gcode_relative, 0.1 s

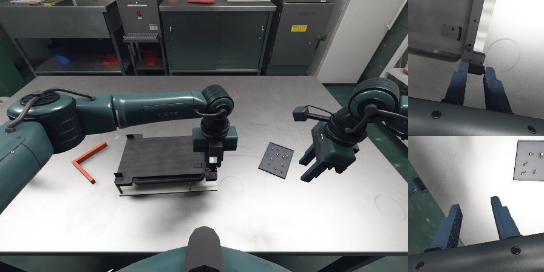R 400 -249 943, 5 16 -99, 97 -26 1, 40. L 469 -26 881, 0 0 -100, 6 -100 0, 23. Base. Head 0 44. Camera 112 0 1333, 72 0 -69, 0 -100 0

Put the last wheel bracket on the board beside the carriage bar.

T2 G91 G1 X0.4 Y0.0 Z-2.4 A0.0 B0.0 C0.0 S20.0
